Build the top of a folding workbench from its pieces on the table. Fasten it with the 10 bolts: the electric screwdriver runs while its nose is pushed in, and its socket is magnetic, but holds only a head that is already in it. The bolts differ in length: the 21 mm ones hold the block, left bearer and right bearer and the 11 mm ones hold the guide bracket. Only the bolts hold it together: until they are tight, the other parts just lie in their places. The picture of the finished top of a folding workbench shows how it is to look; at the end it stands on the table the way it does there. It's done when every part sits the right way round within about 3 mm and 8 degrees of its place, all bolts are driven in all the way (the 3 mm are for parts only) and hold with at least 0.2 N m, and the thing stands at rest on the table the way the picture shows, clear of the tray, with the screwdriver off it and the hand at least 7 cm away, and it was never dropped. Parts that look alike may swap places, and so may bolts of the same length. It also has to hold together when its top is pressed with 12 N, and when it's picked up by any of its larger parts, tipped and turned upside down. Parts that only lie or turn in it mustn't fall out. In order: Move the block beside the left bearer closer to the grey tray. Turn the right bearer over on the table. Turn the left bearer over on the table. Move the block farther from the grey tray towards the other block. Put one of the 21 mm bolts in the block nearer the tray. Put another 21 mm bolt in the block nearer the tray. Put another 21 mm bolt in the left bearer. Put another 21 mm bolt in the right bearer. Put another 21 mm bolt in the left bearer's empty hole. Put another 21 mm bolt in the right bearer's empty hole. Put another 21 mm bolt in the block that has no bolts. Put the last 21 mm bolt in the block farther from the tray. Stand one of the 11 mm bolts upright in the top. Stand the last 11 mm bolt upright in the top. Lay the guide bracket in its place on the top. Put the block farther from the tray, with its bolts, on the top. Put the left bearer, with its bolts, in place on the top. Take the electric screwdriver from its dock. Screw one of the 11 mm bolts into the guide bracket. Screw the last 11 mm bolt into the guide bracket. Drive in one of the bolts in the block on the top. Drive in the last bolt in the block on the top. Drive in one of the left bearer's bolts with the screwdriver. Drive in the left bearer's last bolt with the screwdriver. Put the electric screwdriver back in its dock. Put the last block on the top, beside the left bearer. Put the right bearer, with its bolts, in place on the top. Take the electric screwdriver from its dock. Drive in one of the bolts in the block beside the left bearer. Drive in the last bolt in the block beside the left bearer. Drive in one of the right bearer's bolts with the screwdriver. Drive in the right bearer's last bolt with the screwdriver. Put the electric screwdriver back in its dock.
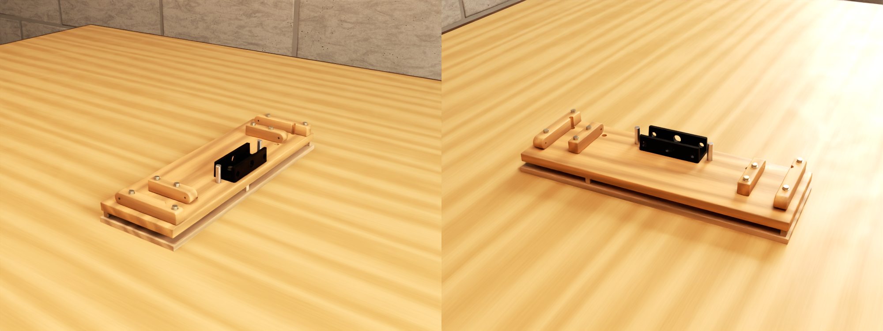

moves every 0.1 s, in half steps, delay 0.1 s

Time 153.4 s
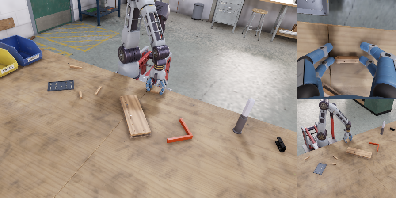C536 R526691533500600501595500468058t518463647i518537647m482538647r482463647e489563590

Rt500512500i500488500m500501500r500499500
Rt500511500i500488500
Rt500511500i500488500r500499499
Rt500511500i500488500
Rt500501499i500498498m500496499r500505499
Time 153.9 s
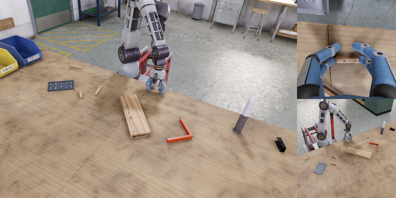C536 R526691533500600501595500468023t518481647i518520647m482537647r482464647e489563590

Rt500501498i500496497m500490499r500510499
Rt500501497i500496496m500487498r500513498
Rt500503498i500495498
Ri500497499
hold
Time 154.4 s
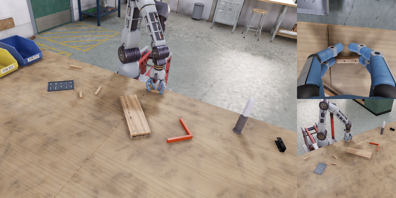C536 R526691533500600501595500468009t518487644i518511643m482535646r482465646e489563590

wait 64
R500496500
R500492500
R500486500
R500484500
R499480498
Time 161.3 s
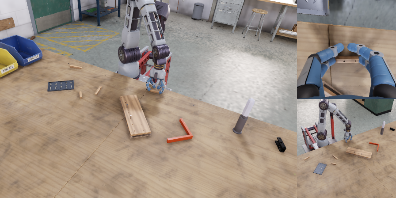C536 R526689533500600501595500468007t518487644i518510643m482535646r482465646e488563592

R496480498
R493480498
R495480497
R493480495
R488484492500502500500
